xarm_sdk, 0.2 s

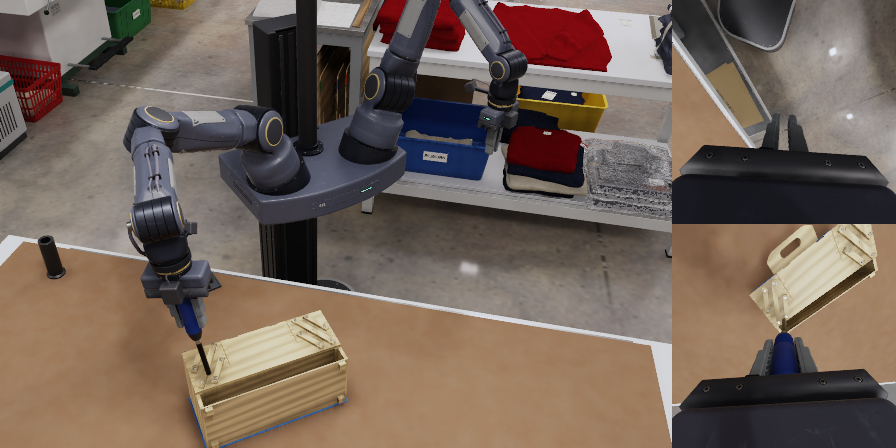R 508 -563 313, 11 9 -99, 61 78 14, 30. L 345 329 313, 0 -1 -100, -26 97 -1, 11. Base. Camera 1339 -799 1186, -66 43 -62, 54 84 2
right.set_servo_cartesian([507.8, -563.0, 313.2, 172.1, 1.9, 141.9])
right.set_gripper_position(230)
left.set_servo_cartesian([344.5, 329.2, 312.5, -179.5, -0.4, -164.9])
left.set_gripper_position(86)
base.move(0.0, 0.0, 0.0)

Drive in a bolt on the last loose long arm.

right.set_servo_cartesian([501.5, -583.0, 309.6, 169.0, 2.9, 141.8])
right.set_gripper_position(3)
left.set_servo_cartesian([344.6, 329.3, 312.6, -179.5, -0.4, -164.9])
